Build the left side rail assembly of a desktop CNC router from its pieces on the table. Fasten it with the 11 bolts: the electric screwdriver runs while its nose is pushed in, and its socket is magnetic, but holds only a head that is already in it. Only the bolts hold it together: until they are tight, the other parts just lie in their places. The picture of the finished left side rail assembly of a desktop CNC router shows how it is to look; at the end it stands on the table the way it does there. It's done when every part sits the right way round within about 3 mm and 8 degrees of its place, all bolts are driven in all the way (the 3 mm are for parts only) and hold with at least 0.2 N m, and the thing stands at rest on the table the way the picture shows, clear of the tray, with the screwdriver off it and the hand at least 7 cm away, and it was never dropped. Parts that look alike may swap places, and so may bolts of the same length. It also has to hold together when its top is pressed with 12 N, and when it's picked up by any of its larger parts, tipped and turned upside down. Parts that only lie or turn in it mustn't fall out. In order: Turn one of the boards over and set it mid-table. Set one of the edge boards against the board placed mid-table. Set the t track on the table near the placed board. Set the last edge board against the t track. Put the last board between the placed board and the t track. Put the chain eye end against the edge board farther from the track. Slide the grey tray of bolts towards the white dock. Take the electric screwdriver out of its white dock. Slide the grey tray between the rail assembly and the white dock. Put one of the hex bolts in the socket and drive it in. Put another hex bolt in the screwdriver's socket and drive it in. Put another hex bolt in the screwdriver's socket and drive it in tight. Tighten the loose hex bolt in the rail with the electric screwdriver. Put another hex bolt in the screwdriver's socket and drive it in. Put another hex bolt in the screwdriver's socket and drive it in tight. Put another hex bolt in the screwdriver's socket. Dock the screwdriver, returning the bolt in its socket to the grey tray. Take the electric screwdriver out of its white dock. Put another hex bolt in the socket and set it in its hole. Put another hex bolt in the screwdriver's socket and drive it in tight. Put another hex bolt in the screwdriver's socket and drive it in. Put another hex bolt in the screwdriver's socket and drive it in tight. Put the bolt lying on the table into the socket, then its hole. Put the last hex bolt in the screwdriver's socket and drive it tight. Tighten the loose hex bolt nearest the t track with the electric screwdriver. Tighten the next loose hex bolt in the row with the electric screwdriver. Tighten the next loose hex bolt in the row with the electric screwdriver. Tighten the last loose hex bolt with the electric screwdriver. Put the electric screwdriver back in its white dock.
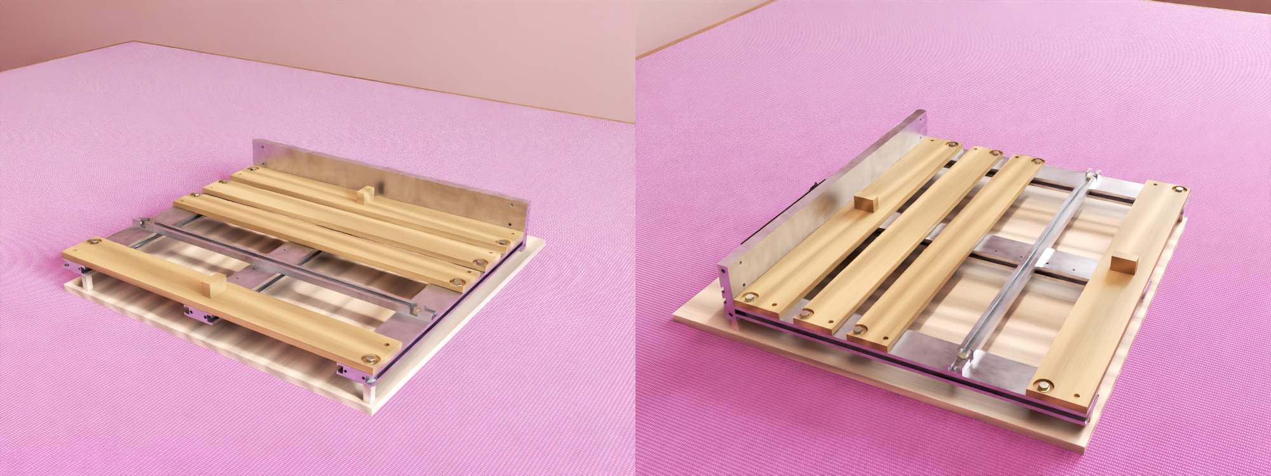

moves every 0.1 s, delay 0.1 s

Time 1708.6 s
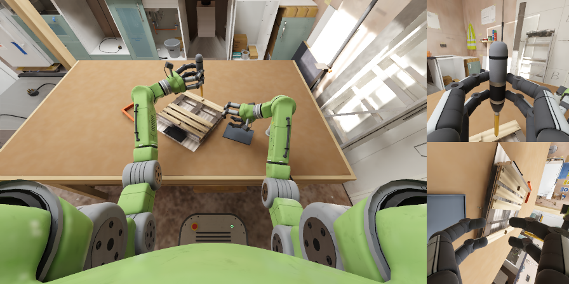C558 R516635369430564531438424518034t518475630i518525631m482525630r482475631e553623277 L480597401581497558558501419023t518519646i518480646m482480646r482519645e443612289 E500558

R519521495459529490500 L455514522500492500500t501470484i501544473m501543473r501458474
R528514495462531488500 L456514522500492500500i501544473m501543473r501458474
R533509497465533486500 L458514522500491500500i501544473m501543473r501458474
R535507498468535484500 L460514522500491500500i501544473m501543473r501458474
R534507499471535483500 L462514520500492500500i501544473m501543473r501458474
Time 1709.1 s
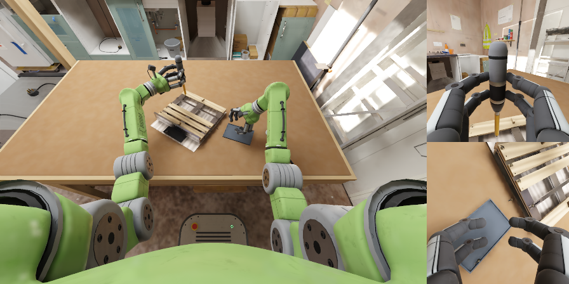C558 R530645366457590506461475589034t518475630i518525631m482525630r482475631e552610285 L456606414571497570570501429023t518519646i518480646m482480646r482519645e436611295 E500558

R530508499477530484500 L471515515500494501500i501544473m501543473r501458474
R525509498484524486500 L481515510500496501500i501544473m501543473
R516508498491516491500 L492511505i501544473m501543473
R508505498496508495500 L498507500500499500500i501544473m501543473
R503502499 L500503498500499500500i501544473m501543473
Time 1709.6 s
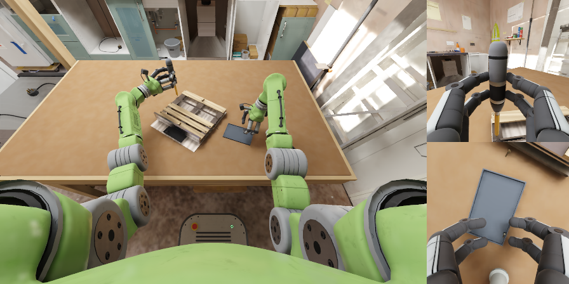C558 R543650364478597490503511599034t518475630i518525631m482525630r482475631e552600293 L444614421566497575575502434023t518519646i518480646m482480646r482519645e430609300 E500558

Li501544473m501543473
Li501544473m501543473
R501500499500500500500 Li501544473m501543473
Li501544473
Li501544473
Li501544473
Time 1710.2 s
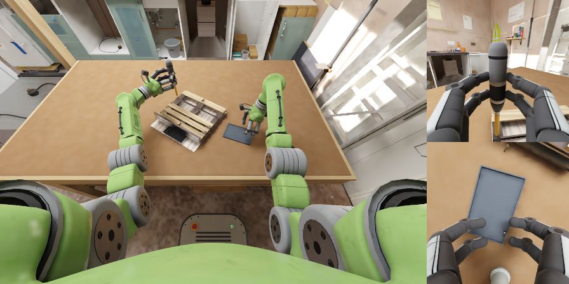C558 R544651365479597489504512599034t518475630i518525631m482525630r482475631e552600293 L444615421566497575575501434023t518519646i518480646m482480646r482519645e430609300 E500558

Li501544473
R500499498 Li501544473
Li501544473
Li501544473
R500499499 Li501544473
Li501544473
Li501544473
Li501544473
Li501544473
Li501544473
Li501544473
Li501544473
Li501544473r501458473
Li501544473r501458473
Lm501543474r501458474
Lm501543474r501458474
Li501544473r501458473
Li501544473m501543473r501458473
Li501544473m501543473r501458473
Li501544473m501543473r501458473
Li501544473m501543474r501458474
Li501544473m501543474r501458474
Li501544473m501543473r501458473
Li501544473m501543473r501458473
Li501544473m501543473r501458473
Li501544473m501543474r501458474
Li501544473m501543474r501458474
Li501544473m501543473r501458473
Li501544473m501543473r501458473
Li501544473m501543473r501458473
Li501544473m501543474r501458474
Li501544473m501543474r501458474
Li501544473m501543473r501458473
Li501544473m501543473r501458473
Li501544473m501543474r501458473
Li501544473m501543474r501458474
Li501544473m501543474r501458474
Li501544473m501543473r501458473
Li501544473m501543474r501458473
Li501544473m501543474r501458473
Li501544473m501543474r501458473
Li501544473m501543474r501458473
Li501544473m501543474r501458473
Li501544473m501543474r501458473
Li501544473m501543474r501458473
Li501544473m501543474r501458473
Li501544473m501543474r501458473
Li501544473m501543474r501458473
Li501544473m501543474r501458473
Li501544473m501543474r501458473
Li501544473m501543474r501458473
Li501544473m501543474r501458473
Li501544473m501543474r501458473
Li501544473m501543474r501458473
Li501544473m501543474r501458473
Li501544473m501543474r501458473
Li501544473m501543474r501458473
Li501544473m501543474r501458473
Li501544473m501543474r501458473
Li501544473m501543474r501458473
L501499498i501544473m501543474r501458473
R500503498 L501501497i501544473m501543474r501458473
R500507498 L501502496i501544473m501543474r501458473
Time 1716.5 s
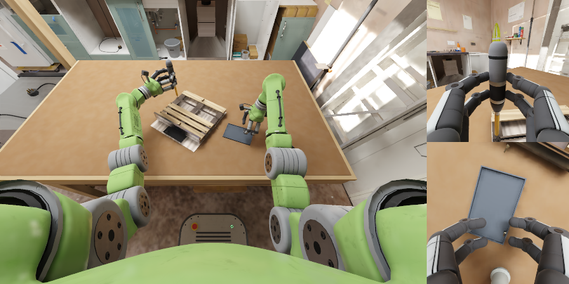C558 R543651365479597489504512599034t518475630i518525631m482525630r482475631e552600293 L444615421566497575575501434023t518519646i518480646m482480646r482519645e430609300 E500558

R500511498500501500500 L500503497i501544473m501543474r501458473
R500511498 L500503498i501544473m501543474r501458473
R500509498 L500503498i501544473m501543474r501458473
R500506498 L501502498i501544473m501543474r501458473
L501501499i501544473m501543474r501458473
